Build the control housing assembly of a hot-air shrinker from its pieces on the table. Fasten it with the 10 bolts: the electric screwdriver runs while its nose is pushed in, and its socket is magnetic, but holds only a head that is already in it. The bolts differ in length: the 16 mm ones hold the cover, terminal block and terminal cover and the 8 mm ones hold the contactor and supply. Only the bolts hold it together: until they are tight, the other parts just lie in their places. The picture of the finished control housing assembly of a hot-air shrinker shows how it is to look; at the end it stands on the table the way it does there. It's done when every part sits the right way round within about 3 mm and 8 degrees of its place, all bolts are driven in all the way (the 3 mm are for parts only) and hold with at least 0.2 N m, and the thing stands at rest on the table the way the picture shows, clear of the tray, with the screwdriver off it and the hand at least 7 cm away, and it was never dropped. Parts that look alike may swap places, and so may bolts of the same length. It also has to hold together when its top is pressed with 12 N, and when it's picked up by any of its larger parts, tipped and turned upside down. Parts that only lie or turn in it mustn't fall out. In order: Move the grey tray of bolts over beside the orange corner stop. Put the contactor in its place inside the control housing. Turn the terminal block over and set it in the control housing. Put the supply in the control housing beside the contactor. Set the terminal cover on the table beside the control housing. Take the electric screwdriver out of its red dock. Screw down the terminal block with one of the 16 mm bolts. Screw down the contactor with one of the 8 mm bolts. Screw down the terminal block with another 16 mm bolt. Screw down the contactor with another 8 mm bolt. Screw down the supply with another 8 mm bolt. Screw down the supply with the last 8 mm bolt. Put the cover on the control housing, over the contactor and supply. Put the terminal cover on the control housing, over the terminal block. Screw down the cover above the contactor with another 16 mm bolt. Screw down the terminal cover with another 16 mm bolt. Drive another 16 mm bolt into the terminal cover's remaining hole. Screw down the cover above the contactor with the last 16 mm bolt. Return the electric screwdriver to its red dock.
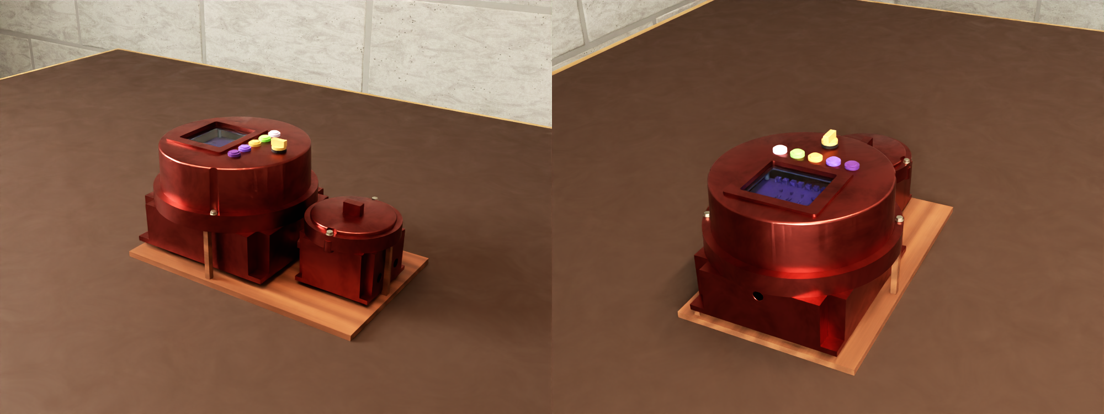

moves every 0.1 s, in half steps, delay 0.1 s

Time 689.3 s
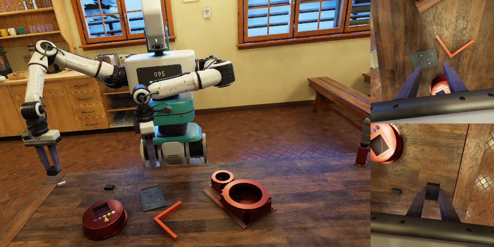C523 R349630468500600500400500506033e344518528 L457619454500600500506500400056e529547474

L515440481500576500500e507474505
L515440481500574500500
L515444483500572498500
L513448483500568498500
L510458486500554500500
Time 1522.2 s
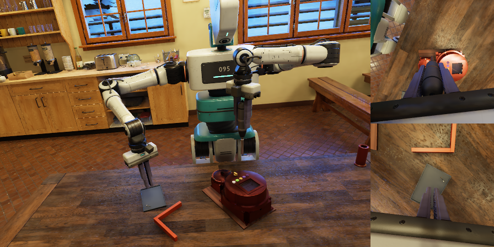C523 R447656461508600499410506458007e406566524 L551600474499600499559500419036e627540478

R500512488505576493500e501500496 L591464520
R500510490507576493500 L585466520
R500510488507578493500 L576470519
R498514490509578492500 L560476516
R498512490509576492500 L539482511
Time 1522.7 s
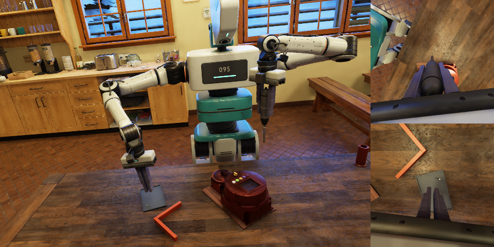C523 R446660457514599498406514530007e407568523 L573592479499600500559500419036e646539490

R498512490509576492500 L519490505
R500512488509574494500 L508496501
R500510490511574494500
R500510490513574492500e503500493
R500512488513576492500
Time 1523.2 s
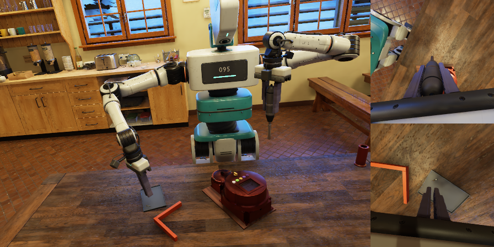C523 R446663454519598496457512589007e408569522 L576591479500600500559500419036e648539492

R500512488515578491500
R498512490515574491500
R500510490513566492500
R501508494509550494500
R499506496508534497500
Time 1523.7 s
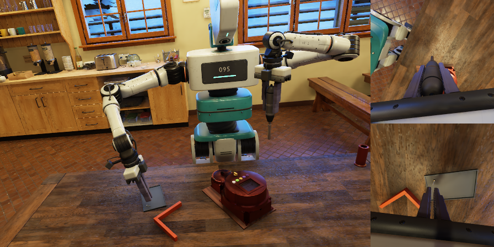C523 R446666452523597495512502599007e409571521 L576591479500600500559500419036e648539492

R500502498504518497500
hold
hold
hold
hold
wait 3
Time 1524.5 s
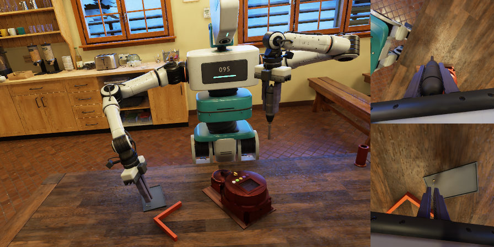C523 R446666451524597495520500598007e409571521 L576591479500600500559500419036e648539492

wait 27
R498502500
R498508500500502502500
R498516500
R498524502
R498526502
R500522500
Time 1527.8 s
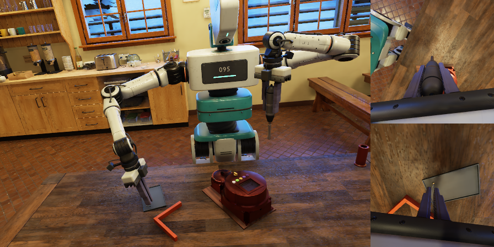C523 R446671452523597495521500598007e409573520 L576591479500600500559500419036e648539492

R502516500
R502514500
R500510500
R500506500
hold
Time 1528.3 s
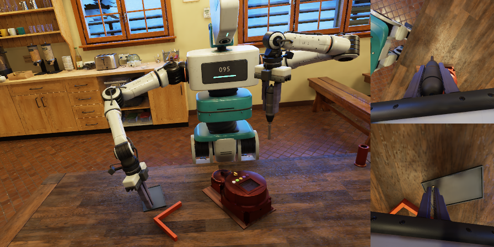C523 R446674452523597495521500598007e410574519 L576591479500600500559500419036e648539492

R500502500500500500493
hold
hold
hold
hold
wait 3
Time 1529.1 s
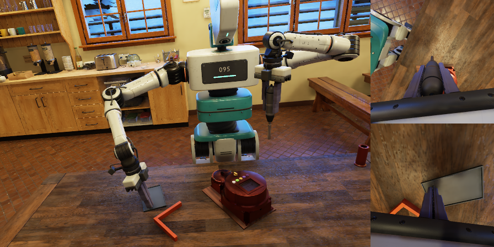C523 R446674452523597495521500598002e410574519 L576591479500600500559500419036e648539492

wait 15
L498496500
R500500500 L490498500
R500494500 L479502498
R498480500 L467508496
R500464502498496498500 L459514495
R513456506495486495500 L460520495498500500500
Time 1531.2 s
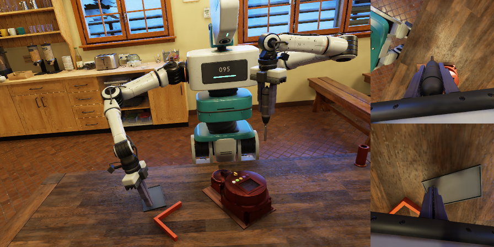C523 R446670452524597494520501598002e409572520 L569594479500600500559500419036e642539487

R532452511491472494500 L469522495
R562452515482456491500e489480518 L484520499
R583454520476444488500 L496516501
R593458520473440484500 L500510500
R593462520471438485500
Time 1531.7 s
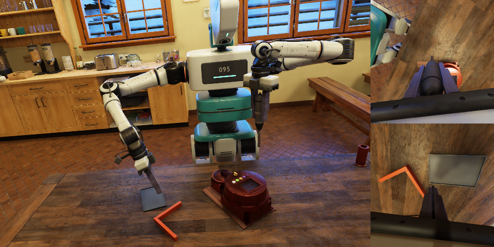C523 R463657456536593489478519596002e406569525 L565599478500600499559499419036e639541485

R593468522467440486500 L498500500
R595468522463440486500
R597470521461440489500
R597472521459440489500
R597474521457444489500
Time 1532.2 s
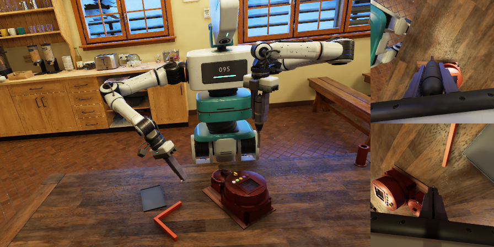C523 R493648462555582484433555551002e406570526 L565599478500600499559499419036e639541485

R597476521454446490500 L500496500
R597478521452446490500e509510482
R598480523450448491500
R596482524448450493500
R594484524446454493500
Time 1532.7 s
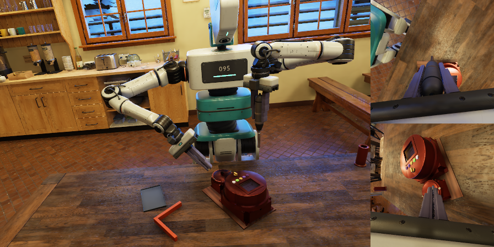C523 R517643468568570479428568491002e410575520 L565599478500600499559499419036e639541484

R593486522446456493500 L500498500
R593488522444458494500e528536465
R593488522442460494500
R595490522438462495500
R593492520437464497500
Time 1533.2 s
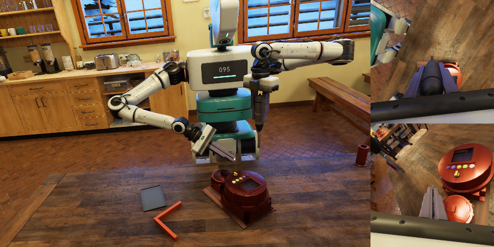C523 R543640474581553475447548430002e418587512 L565599478500600499559500419036e639541485

R589496521437468497500
R585500520440470496500e552584507
R576500519445474498500e552582519 Le500494502
R555502513459484499500
R532502507475492498500e525538516
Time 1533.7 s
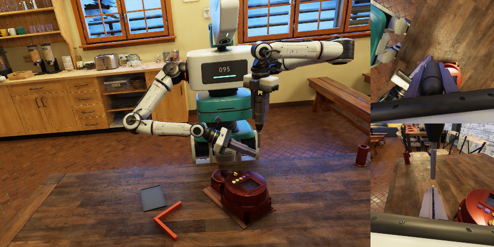C523 R565639479589538473469505405002e432607513 L565599478500600499559499419036e639540485

R513502504490496500500
hold
R500498500500500500500
R500500500
hold
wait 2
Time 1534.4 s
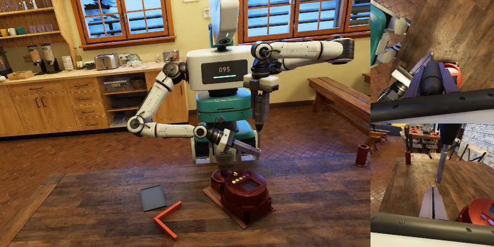C523 R566639480589536473471500404002e433609514 L565599478500600499559499419036e639541485

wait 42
L503502504
L507506507500498500500
L509510506500496500500
L509510506500496500500
L507508505
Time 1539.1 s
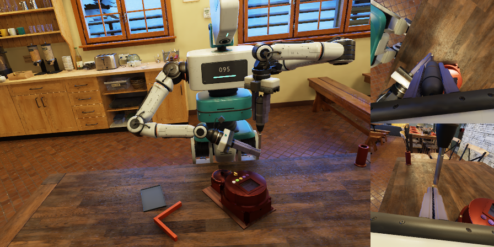C523 R566639480589536473471500404002e433609514 L566602479500600499561499421036e641542486

R500498500 L505506503500498500500
L502506502500496500500
L500504500500494500500
L500502500
L500502500500498500500
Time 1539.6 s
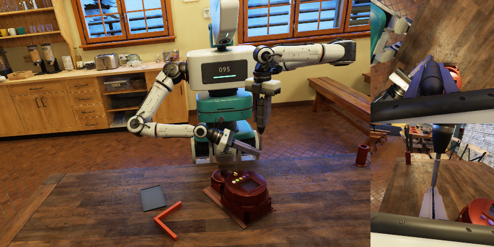C523 R566639480589536473471500404002e433609514 L567604480500600499563499423036e642543486

L500502500500490500500
L498500500500480500500
L498498500500494500500
L500498500500516500500
L500498500500528500500
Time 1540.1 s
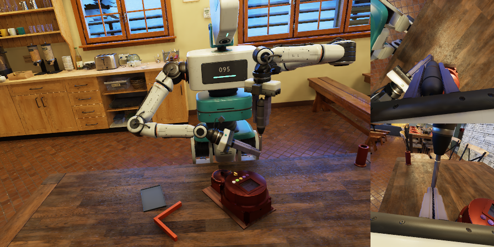C523 R566639480589536473471500404002e433609514 L567604479500600499565499424036e642543486

L500498500500528500500
L500498500500508500500
L500500500500484500500e500492502
L500500500500474500500
L500498502500478500500
